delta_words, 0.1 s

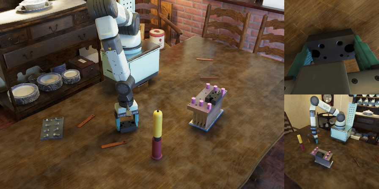R -74 858 1040, 0 100 0, 94 0 35, 77. Camera 877, 0 55 84, 100 0 0

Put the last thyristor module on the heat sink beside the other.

R right 2 up 27 cw 1 close 10
